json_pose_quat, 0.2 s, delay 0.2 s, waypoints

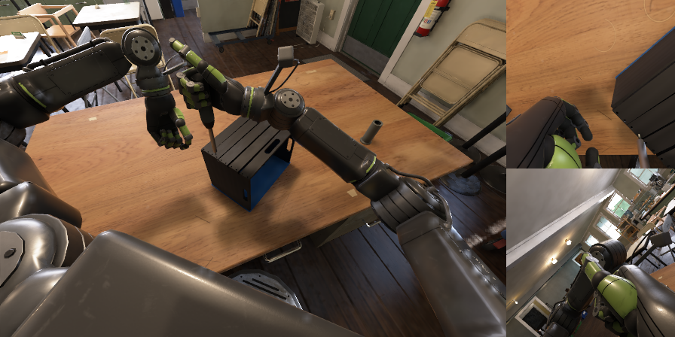R 324 273 417, -80 58 11, 59 79 17, 0, tips 64 95 80, 22 35 63, 5 32 57, -12 29 54, -28 42 69. L 343 297 244, -41 -71 -57, -7 -60 80, 2, tips 18 -35 107, 18 -60 108, 6 -44 74, -10 -40 66, -21 -39 60. Base. Camera 92 29 603, 56 20 -81, 35 -94 0
{"right": {"position": [0.324, 0.273, 0.417], "rotation": [0.686, -0.151, -0.650, -0.291], "gripper": 0.000, "thumb": [0.064, 0.095, 0.080], "index": [0.022, 0.035, 0.063], "middle": [0.005, 0.032, 0.057], "ring": [-0.012, 0.029, 0.054], "little": [-0.028, 0.042, 0.069]}, "left": {"position": [0.343, 0.297, 0.244], "rotation": [0.429, 0.877, -0.125, -0.174], "gripper": 0.002, "thumb": [0.018, -0.035, 0.107], "index": [0.018, -0.060, 0.108], "middle": [0.006, -0.044, 0.074], "ring": [-0.010, -0.040, 0.066], "little": [-0.021, -0.039, 0.060]}, "base": [0.000, 0.000, 0.000]}

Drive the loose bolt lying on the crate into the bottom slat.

{"right": {"position": [0.324, 0.275, 0.415], "rotation": [0.688, -0.160, -0.649, -0.282], "index": [0.022, 0.036, 0.063], "middle": [0.005, 0.035, 0.056], "ring": [-0.012, 0.032, 0.051]}, "left": {"thumb": [0.018, -0.035, 0.106]}}
